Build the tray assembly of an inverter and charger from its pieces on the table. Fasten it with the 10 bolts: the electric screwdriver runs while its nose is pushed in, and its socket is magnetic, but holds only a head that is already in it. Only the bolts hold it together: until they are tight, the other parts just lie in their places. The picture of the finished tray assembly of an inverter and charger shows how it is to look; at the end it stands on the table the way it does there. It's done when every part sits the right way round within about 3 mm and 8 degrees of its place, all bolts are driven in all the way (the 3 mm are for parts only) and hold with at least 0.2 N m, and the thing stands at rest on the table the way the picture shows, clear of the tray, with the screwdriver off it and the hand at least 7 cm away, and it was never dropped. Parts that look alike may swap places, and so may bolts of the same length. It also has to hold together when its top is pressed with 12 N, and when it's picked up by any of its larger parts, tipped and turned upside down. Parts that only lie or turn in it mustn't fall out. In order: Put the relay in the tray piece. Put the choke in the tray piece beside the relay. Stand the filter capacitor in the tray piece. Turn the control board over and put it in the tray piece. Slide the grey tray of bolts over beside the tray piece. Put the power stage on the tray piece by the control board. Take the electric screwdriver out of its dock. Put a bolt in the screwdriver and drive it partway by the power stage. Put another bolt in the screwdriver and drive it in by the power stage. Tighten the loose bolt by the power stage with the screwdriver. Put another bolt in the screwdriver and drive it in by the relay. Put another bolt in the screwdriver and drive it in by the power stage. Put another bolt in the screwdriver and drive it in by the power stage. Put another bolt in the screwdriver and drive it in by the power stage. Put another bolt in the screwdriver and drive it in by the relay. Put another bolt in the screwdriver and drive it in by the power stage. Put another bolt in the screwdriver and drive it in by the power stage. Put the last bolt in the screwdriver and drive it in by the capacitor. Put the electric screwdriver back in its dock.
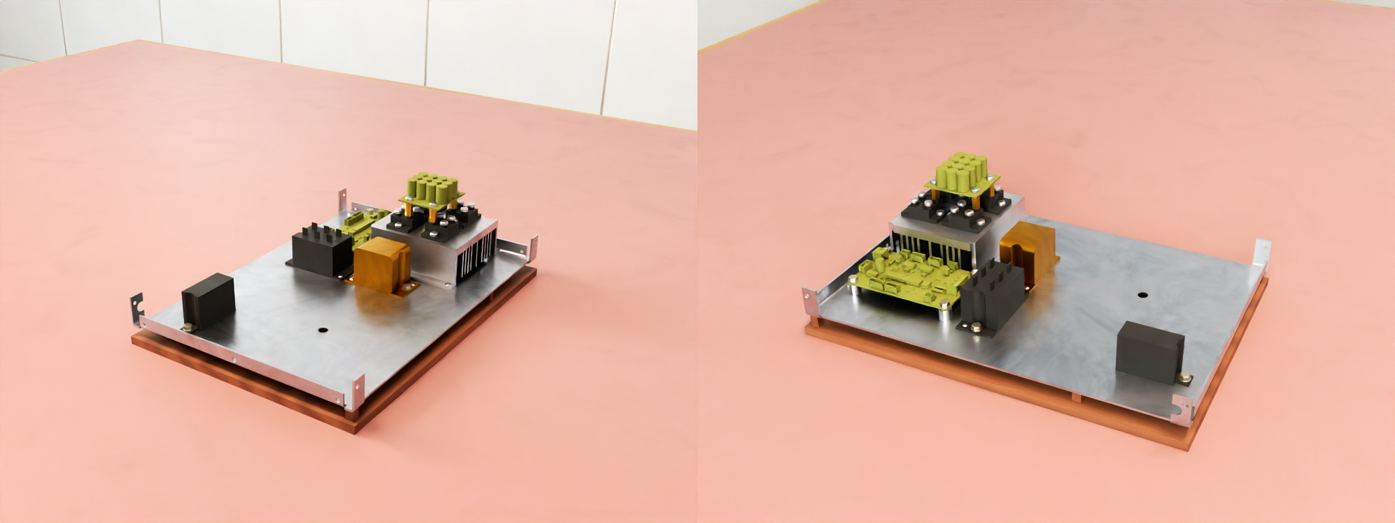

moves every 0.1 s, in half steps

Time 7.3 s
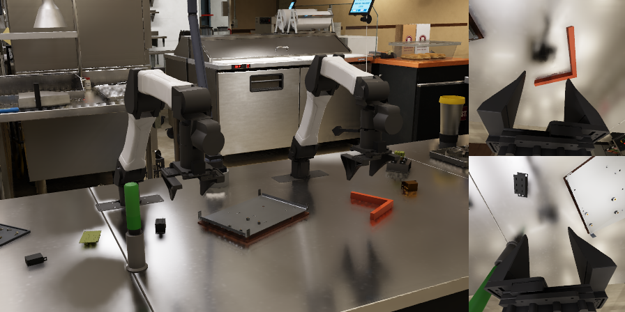C515 R469608551502600500591498541075 L587614600498600499591502541075

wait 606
R499500496496504499500
R498498485491510495500
R491500481485516494500
R479508486482524491500
R462514496478532490487
R448518509476540489500
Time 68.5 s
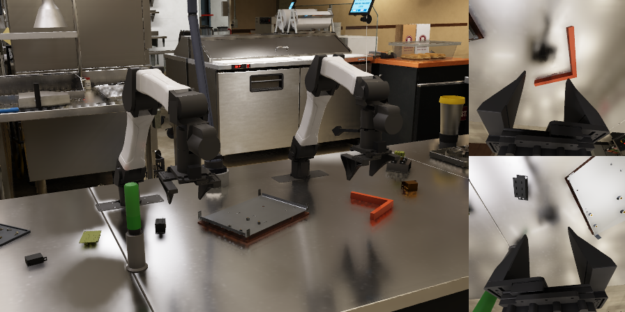C515 R466611552503600499594498535073 L587614600498600499591502541075

R438528521474544489475
R434540530476544489500
R435554534478540490492
R442562532481536493500
R456562523483528493500
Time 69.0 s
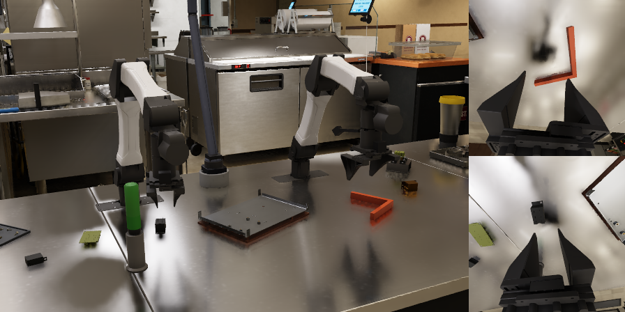C515 R452619563504600494599497514040 L587614600498600499591502541075

R472554511486520496500
R486542498488514497500
R492534490492510500500
R495526488494506500503
R497518489495506503500
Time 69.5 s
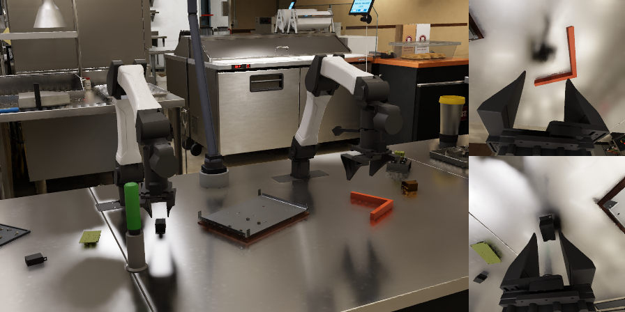C515 R448628567504600493600497507043 L587614600498600499591502541075

R496514491497504503496
hold
R494512492497504503500
hold
hold
R495512495
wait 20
R495512495
R499518489498502501500
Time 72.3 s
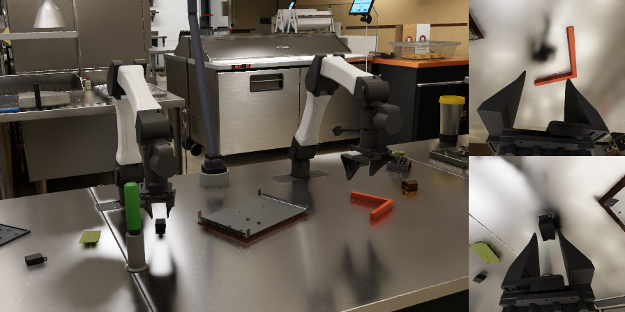C515 R448628566504600492600497507039 L587614600498600499591502541075

R504524486495500503500
R503534488493498502500
R502542494495496503500
R496548501499496504500
R493546502
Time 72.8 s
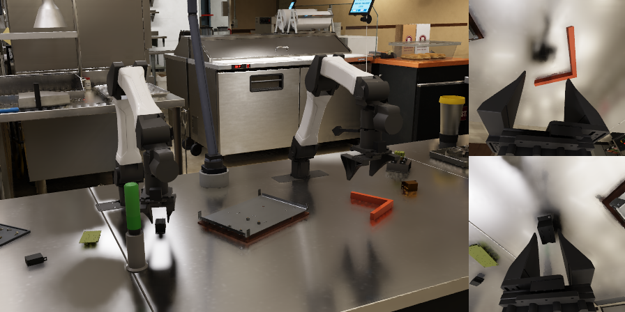C515 R448632566504599491600496508039 L587614600498600499591502541075

R494538498499496504500
R496528499499496504500
hold
hold
hold
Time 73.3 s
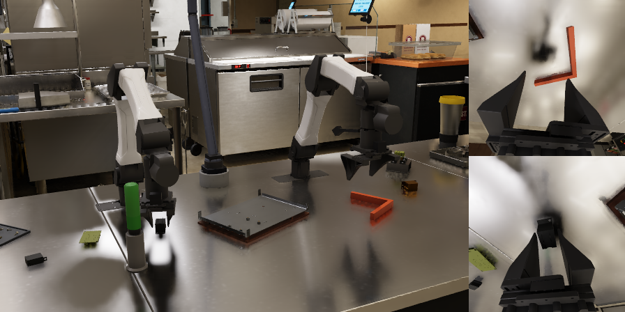C515 R448634566504599491600496508039 L587614600498600499591502541075

R496516499499496504479
hold
hold
hold
hold
hold
R494516500501496504490
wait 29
R496508499499496504500
R498492499497496503500
R498480499
R498476499
R498472501
R498466499
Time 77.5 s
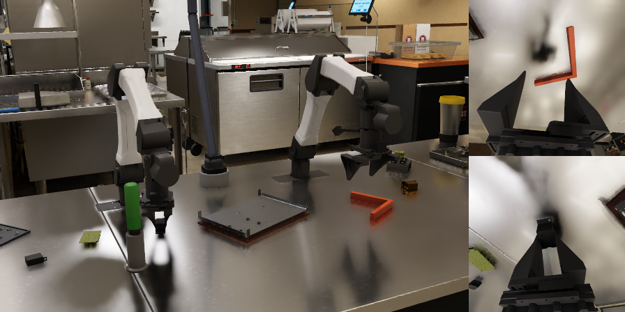C515 R448634567504600491600497508024 L587614600498600499591502541075

R498460499496498501500
R499456498496498501500
R501456498498496501500
R509462496503490505500
R527464493507484506500
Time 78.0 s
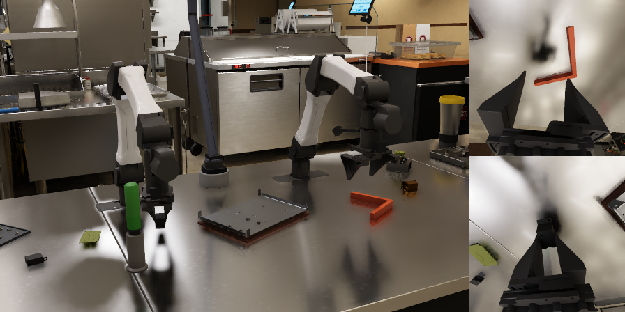C515 R449630566504600492600497508024 L587614600498600499591502541075

R552460483507476506500
R579464478509468506500
R601466478511462507500
R616470484509458506500
R626474495509456505500
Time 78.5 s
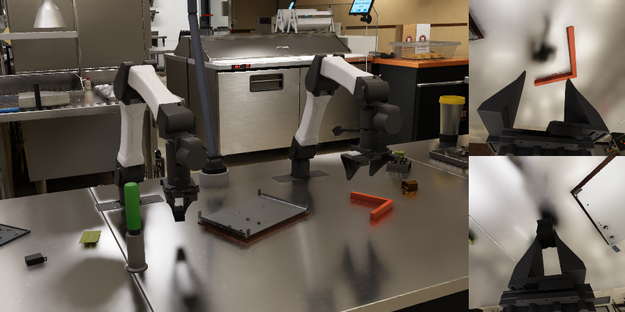C515 R465623560506600492597496525024 L587614600498600499591502541075

R628480510511456507500
R627484522511456507500
R625488534510456509500
R622496546510456509500
R622504556510456509500
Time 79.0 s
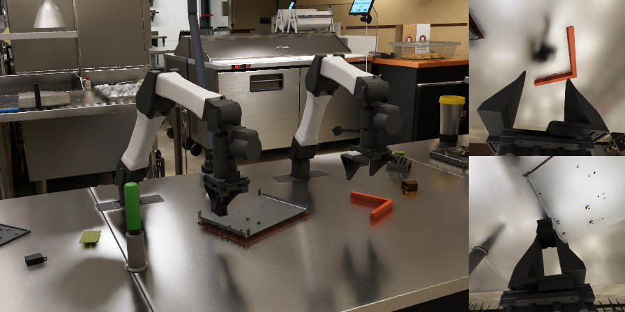C515 R493619560509599493587496549024 L587614600498600499591502541075

R622516562508456508500
R613526564506460508500
R599534564505464505500
R573544559505472505500
R543556549505484505500
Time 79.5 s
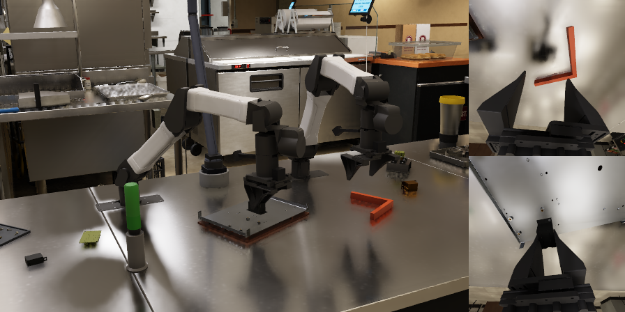C515 R517622570512599494573495568024 L587614600498600499591502541075

R521548537505492504500
R510522523501496498500
R505504514500500494500
hold
R512480503
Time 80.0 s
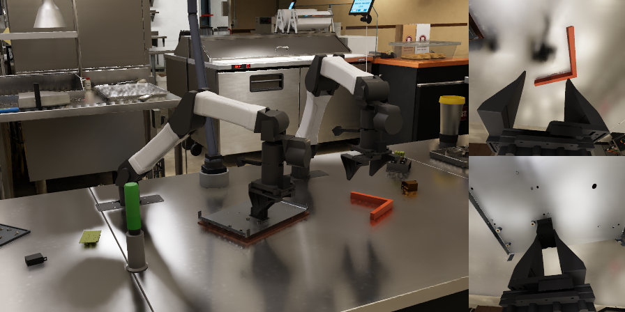C515 R518628575508600497570497571024 L587614600498600499591502541075

hold
hold
hold
hold
hold
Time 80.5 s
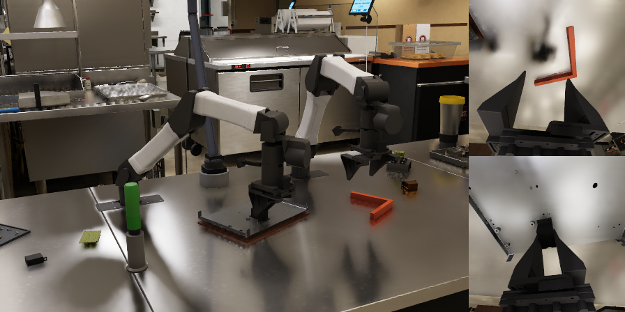C515 R518628575509600496570496571024 L587614600498600499591502541075

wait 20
R514476504
R515478504
R515482506
R515484506
R515484506
R515484504
R516482502
R514484502
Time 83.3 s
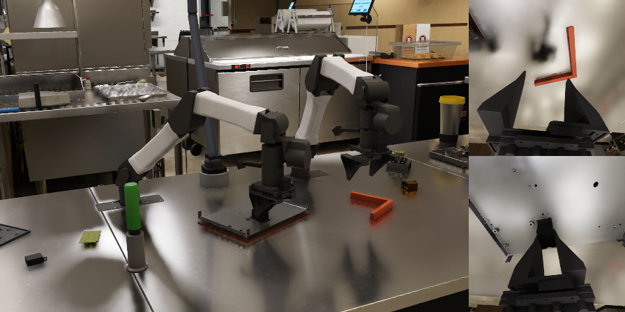C515 R518629575509599496570496571024 L587614600498600499591502541075

R512484503
R510484503
hold
R508486502
R505502504499500496500
R501518502501500502500
R501528502501500504500
R499534502502500507500
hold
R501532502
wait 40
R499530502
R490522499502498509500
R481512495503498511500
R482502489501498511500
R490492483500498508500
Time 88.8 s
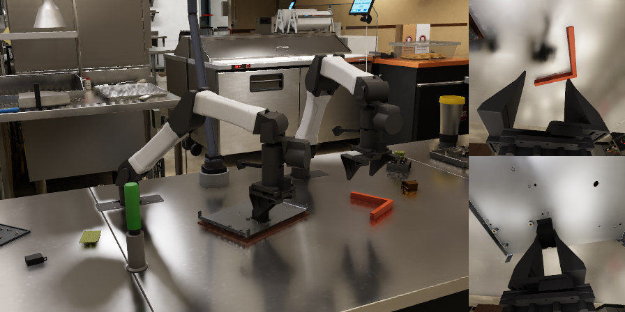C515 R518630575509600496570496571024 L587614600498600499591502541075

R498490479496498505500
R501490480496500501500
R503484488495502496500
R505476497494502492500
R505476504492502490500
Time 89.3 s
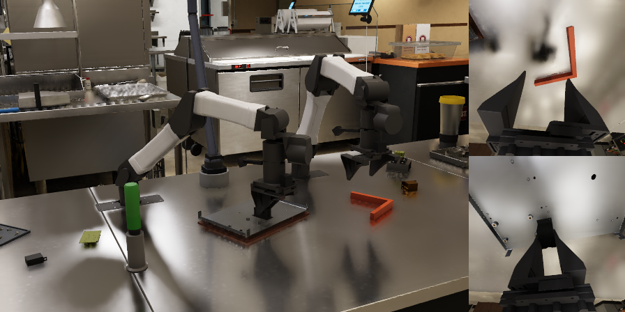C515 R519627573511599495570496571024 L587614600498600499591502541075

R500480506494502492500
R503476503
hold
hold
hold
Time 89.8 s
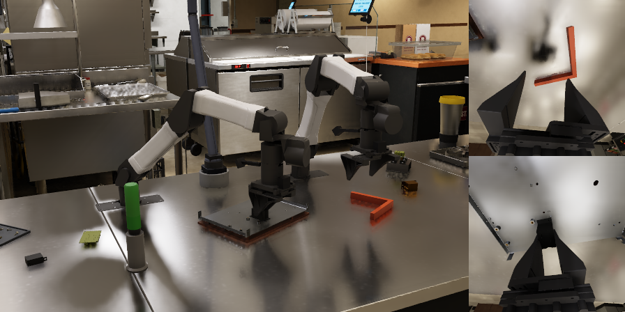C515 R518627574510599495570496571024 L587614600498600499591502541075

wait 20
R509474498
R511476499
R510478501
R509478505
R509480506
R509478506
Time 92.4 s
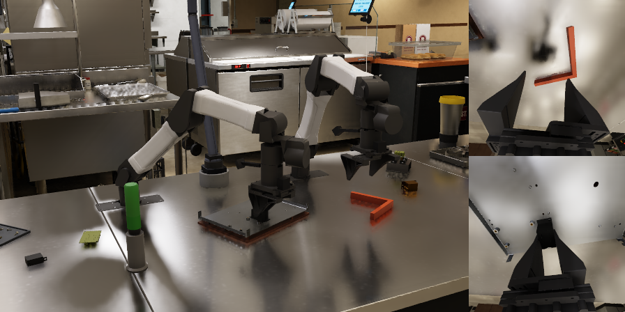C515 R518629575510599495570496571024 L587614600498600499591502541075

R512476503
R513476497
R512476495
R510478492
R508478494
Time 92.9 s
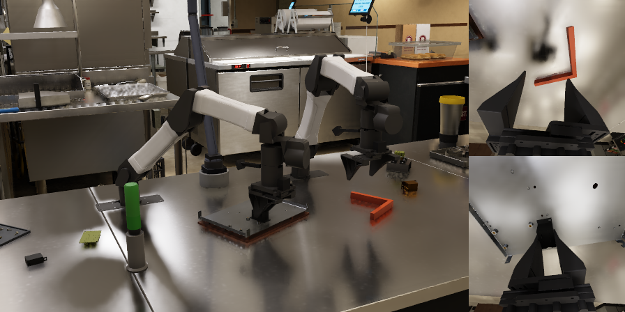C515 R518629575510599495570496571024 L587614600498600499591502541075

R506478493
hold
R506476493
hold
R506478493494502492500
R505492495497502495500
R503512497500500500500
R503522497501500502500
R503526497501500504500
R503526497
R503526497
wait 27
R503516497
R502504499500500500500
R502502499
R502502499500500500514
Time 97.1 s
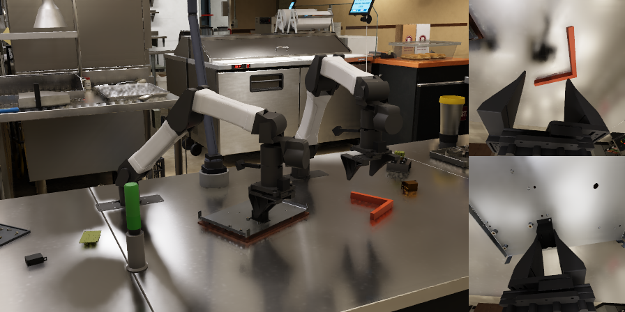C515 R518630575511599495570496571024 L587614600498600499591502541075

R502502499500500500508
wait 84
R501500498 L504502499500502500500
R498492499 L514510495499508502500
R494480500 L530516498498514501500
R494466500 L551516502496520501500
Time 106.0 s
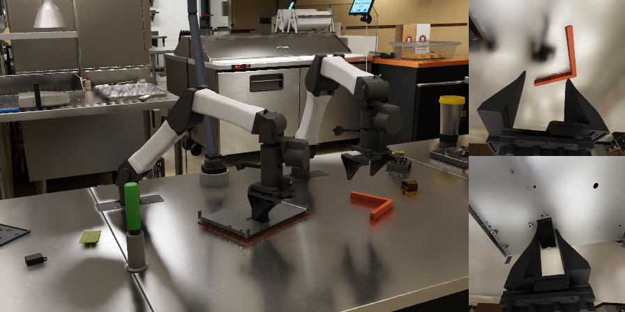C515 R518630575511599495570496571032 L588614600498600499592502539075

R494452500498500499500 L579516513495522503495
R492442500 L604520528495522503500
R490446497498500501500 L621524541495524503493
R482470499502500509500 L631526550494526500500
R480476497503500511500 L631526558492528500493
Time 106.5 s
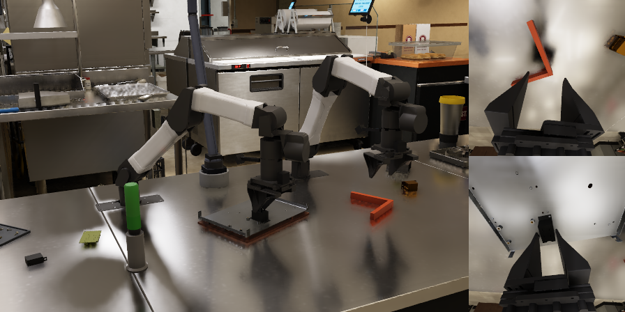C515 R517625575510599495571496571032 L606616609498600499595502532056

R486456492500498506500 L628524564492528500500
R486434484498496499500 L622526570494530500493
R484412475496498491500 L618528576494528500500
R471402461494500484500 L611532580495526503497
R453398444491502481500 L599540585
